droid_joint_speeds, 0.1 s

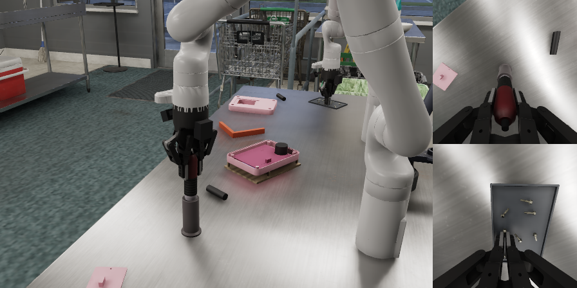R joints -46 41 22 112 -26 33 59, 261 -698 28, -1 0 -100, -43 -90 0, 2. L joints -30 26 -26 104 15 53 28, 472 413 171, 2 1 -100, -50 -86 -2, 29. Camera 152 1186 579, 29 -87 -39, -95 -32 0

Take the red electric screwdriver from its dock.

[0.03, -0.06, 0.04, -0.01, 0.04, 0.08, -0.03, 1.00, -0.01, -0.03, -0.01, -0.03, -0.02, 0.06, 0.02, 0.77]
